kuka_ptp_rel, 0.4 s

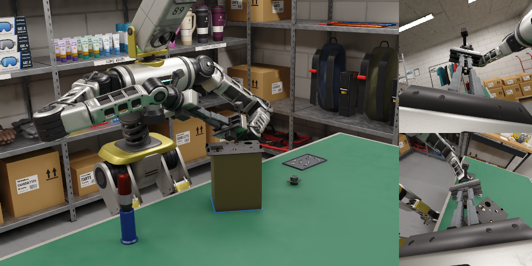R joints 79 55 -71 130 -68 45 -51, 328 -12 1036, 0 86 -51, 88 25 41, 9. L joints 29 47 -58 117 5 42 -158, 328 12 1023, 0 -87 49, -86 -25 -44, 18. Torso joints 360. Base. Camera 1397 -947 1420, -73 62 -30, 66 75 -4

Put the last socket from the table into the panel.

R: PTP_REL {A1 0.61, A2 0.15, A3 0.05, A4 -0.19, A5 0.39, A6 0.86, A7 0.94}
R: GRIP(0.0)
L: PTP_REL {A1 -2.51, A2 4.73, A3 2.95, A4 -0.52, A5 -2.09, A6 4.03, A7 1.88}
